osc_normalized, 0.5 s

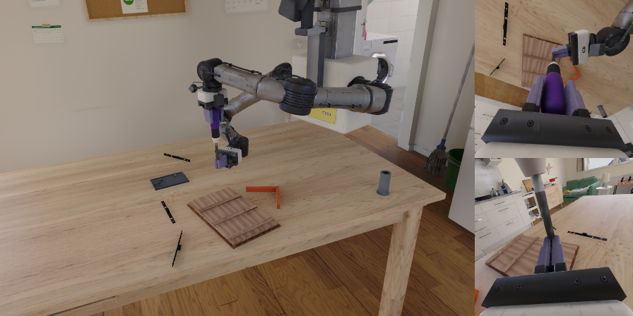R 519 -96 135, 91 41 0, 41 -91 0, 1. L 524 -95 321, 1 0 -100, -100 -3 -1, 34. Base. Camera 1201 984 763, -52 -73 -43, -80 60 -4

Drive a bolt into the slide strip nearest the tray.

[-0.003, 0.000, -0.001, -0.003, 0.005, 0.000, 0.72, 0.008, 0.000, 0.020, 0.000, 0.000, 0.000, 0.97, 0.000, 0.000, 0.000]
